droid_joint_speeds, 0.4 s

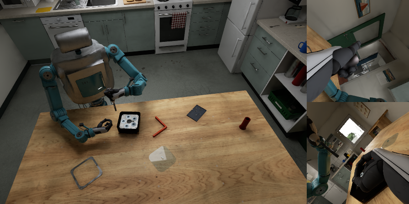R joints 30 15 -24 77 116 -62 0, 475 -4 894, -48 87 9, 88 48 3, 0, tips 18 43 106, 21 51 107, 7 44 68. L joints 54 23 -30 97 130 -60 46, 446 14 1159, -68 -65 32, -67 74 8, 0, tips 65 -96 79, 21 -31 70, 5 -32 60. Torso joints 251. Base. Camera 1280 -121 1902, -57 34 -75, 53 84 -3

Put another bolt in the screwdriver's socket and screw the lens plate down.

[0.69, -0.02, -0.36, -0.55, -0.24, -0.69, -0.23, 1.00, -0.002, -0.020, 0.005, -0.004, 0.021, 0.006, 0.000, 0.000, 0.007, -0.41, 0.26, 0.28, 0.00, 0.12, -0.20, -0.31, 1.00, 0.000, 0.000, 0.000, 0.000, 0.000, 0.000, 0.000, 0.000, 0.000, 0.000, 0.000, 0.000, 0.000]
